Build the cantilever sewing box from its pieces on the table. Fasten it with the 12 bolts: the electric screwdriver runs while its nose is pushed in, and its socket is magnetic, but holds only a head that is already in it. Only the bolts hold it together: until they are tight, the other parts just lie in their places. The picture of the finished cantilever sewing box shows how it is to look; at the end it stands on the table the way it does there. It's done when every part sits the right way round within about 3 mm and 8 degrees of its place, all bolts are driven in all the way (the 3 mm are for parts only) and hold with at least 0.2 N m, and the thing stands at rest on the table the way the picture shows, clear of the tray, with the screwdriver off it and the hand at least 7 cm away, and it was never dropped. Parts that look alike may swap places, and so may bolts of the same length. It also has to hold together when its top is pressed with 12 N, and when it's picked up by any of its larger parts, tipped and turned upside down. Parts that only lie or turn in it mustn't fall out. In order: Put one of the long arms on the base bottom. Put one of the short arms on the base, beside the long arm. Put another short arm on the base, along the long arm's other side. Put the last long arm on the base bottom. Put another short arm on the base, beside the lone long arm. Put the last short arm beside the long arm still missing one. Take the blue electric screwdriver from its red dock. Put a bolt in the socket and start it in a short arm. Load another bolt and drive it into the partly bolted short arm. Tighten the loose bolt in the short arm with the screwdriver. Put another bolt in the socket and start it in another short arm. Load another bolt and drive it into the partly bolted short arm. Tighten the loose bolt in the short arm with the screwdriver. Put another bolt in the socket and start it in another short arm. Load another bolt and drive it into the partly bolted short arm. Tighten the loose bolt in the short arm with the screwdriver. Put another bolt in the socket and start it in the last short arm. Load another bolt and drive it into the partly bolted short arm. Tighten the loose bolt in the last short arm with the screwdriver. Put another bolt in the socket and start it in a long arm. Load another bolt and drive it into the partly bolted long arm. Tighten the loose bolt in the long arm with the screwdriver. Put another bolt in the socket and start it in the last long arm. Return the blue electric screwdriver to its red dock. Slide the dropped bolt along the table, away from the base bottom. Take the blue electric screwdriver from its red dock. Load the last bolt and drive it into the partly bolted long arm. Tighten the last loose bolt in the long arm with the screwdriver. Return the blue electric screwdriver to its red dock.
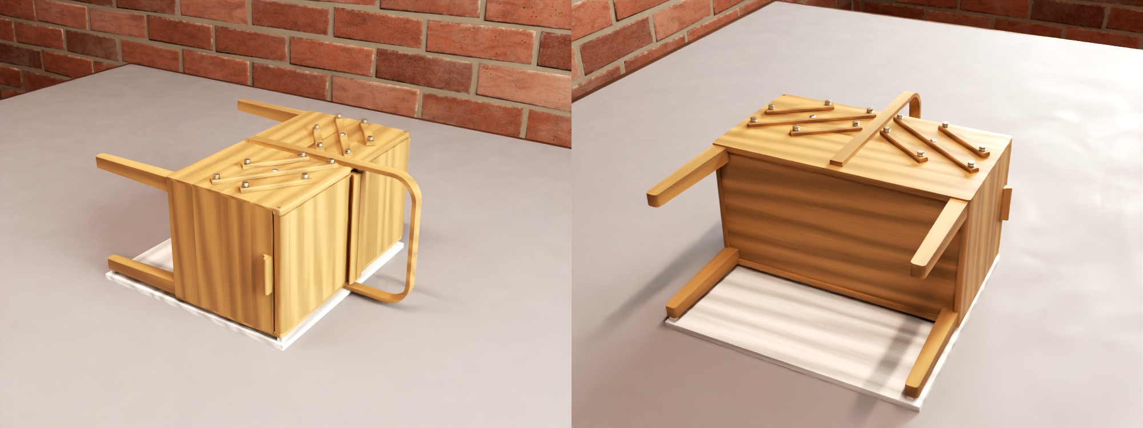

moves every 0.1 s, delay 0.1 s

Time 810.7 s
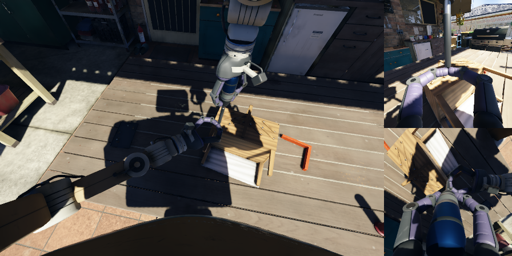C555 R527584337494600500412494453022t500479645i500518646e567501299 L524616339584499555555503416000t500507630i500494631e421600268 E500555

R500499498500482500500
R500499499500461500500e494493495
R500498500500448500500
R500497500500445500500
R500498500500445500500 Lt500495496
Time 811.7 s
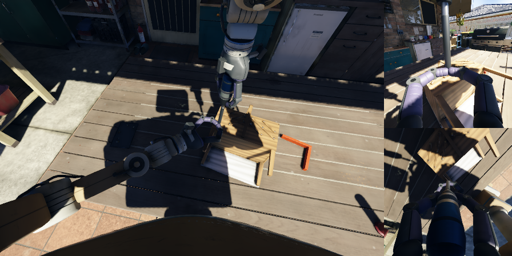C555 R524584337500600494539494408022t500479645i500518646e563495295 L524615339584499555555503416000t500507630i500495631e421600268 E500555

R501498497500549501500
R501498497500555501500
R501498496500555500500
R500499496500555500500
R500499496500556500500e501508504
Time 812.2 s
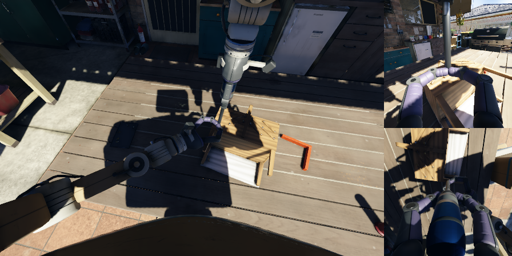C555 R526584338495600496458495409022t500479645i500518646e566499297 L524615339584499555555503416000t500507630i500494631e421600268 E500555

R500499497500554500500e499504502
R499498497500537500500
Li500508495
R500499498499503501500
hold
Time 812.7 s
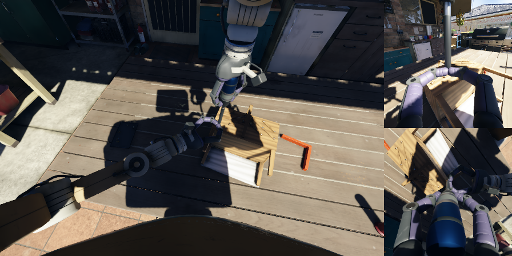C555 R527584337494600500412495453022t500479645i500518646e567501299 L524615339584499555555503416000t500507630i500494631e421600268 E500555

hold
R500499498500500500500 Lt500495497i500507495
Lt500496497
Lt500496498i500506496
R501498498
L501498499
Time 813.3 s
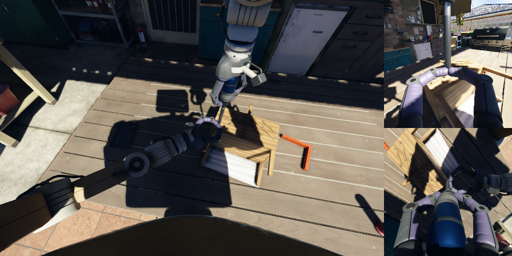C555 R527584337494600500412495453022t500479645i500518646e567501299 L524615339584499555555503416000t500507630i500494631e421600268 E500555

L501499499t500497498
L501501499
L500503499
L500505499
L500506499i500505496
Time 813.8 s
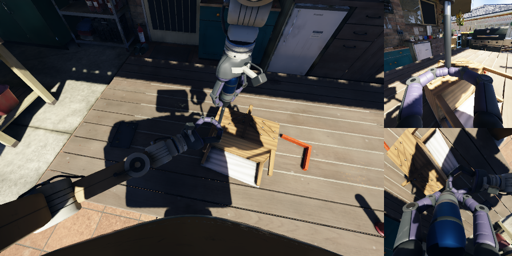C555 R527585337494600500412495453022t500479645i500518646e567502299 L524616339584498555555503416000t500507630i500494631e422600268 E500555

L501507498
L500506498
L500503499
hold
hold
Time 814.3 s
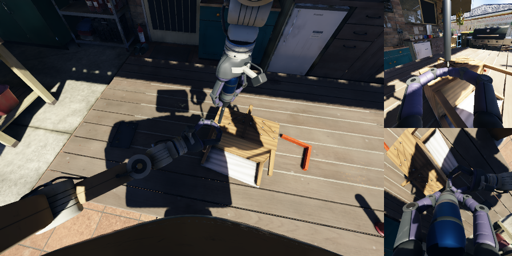C555 R527584337494600500412494453022t500479645i500518646e567501299 L524619339584499555555503416000t500506629i500495630e423600267 E500555

hold
hold
hold
hold
hold
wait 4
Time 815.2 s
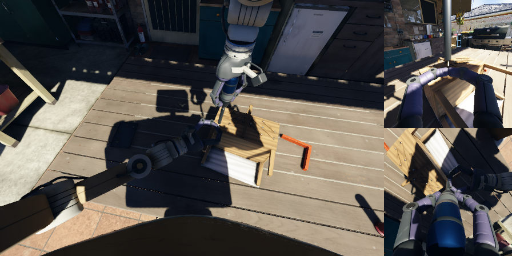C555 R527584337494600499412494453022t500479645i500518646e567501299 L524619339584499555555503416000t500506629i500495630e423600267 E500555

hold
hold
hold
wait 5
Le500497505
hold
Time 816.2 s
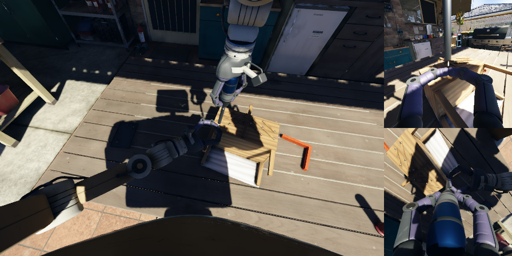C555 R527584337494600499412494453022t500479645i500518646e567501299 L524619339584499555555503416000t500506629i500495630e423600267 E500555

L500499499e498494509
L499499498
L493499495
L487501491500500501500
L481503488498500505500
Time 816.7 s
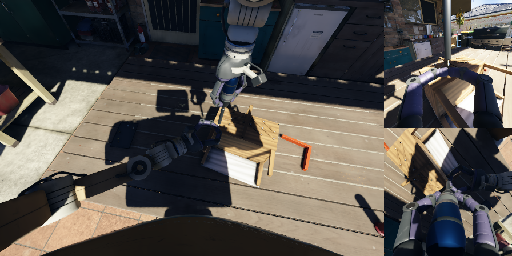C555 R527585337494600499412494453022t500479645i500518646e567502299 L523620339584499555555503416000t500506629i500495630e421599269 E500555

R501498498 L481505487495500509500
R508500499 L491508487491500515500
R518502499 L505510488489501519500
R532504500 L520509491490501518500e511492520
R542507500 L532508494492500515500
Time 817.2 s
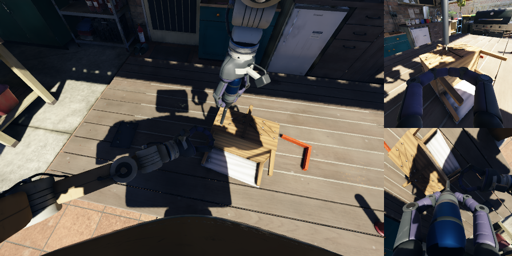C555 R531586337494600499412494453022t500479645i500518646e571502299 L518624333582521554554505416000t500506629i500495630e412597269 E500555

R548508500 L542504496495500509500
R551508500e536502495 L548500498
R551507500 L550497499
R549507500 L549497500e549494507
R546510500500500499500 L547498500
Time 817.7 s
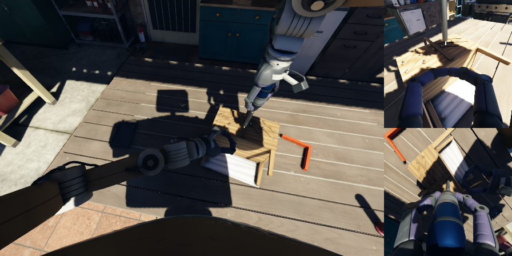C555 R554590338493600500412494453022t500479645i500518646e589503297 L538627331578537551553505415000t500506629i500495630e431596275 E500555

R538513500 L539499500
R523515499 L524499499e527492503
R508513499 L509498499
R499507498 L500498499
hold
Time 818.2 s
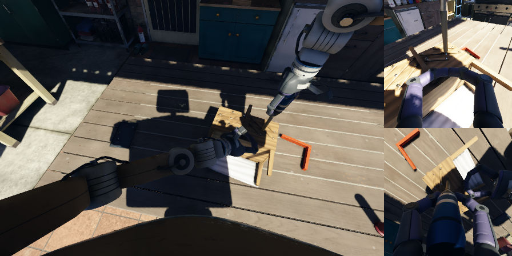C555 R570598339494600499412494453022t500479645i500518646e599507295 L555627332578537551553506415000t500506629i500495630e447593277 E500555

hold
hold
hold
hold
L499498499
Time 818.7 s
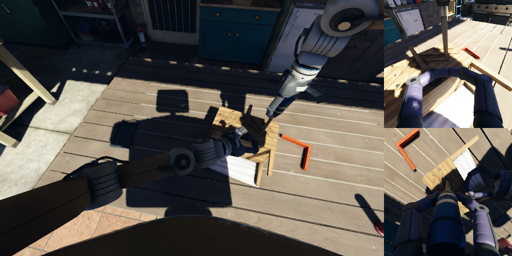C555 R570599338494600500412495453022t500479645i500518646e600508295 L555627332578537551553505415000t500506629i500495630e448593277 E500555

hold
hold
hold
hold
hold
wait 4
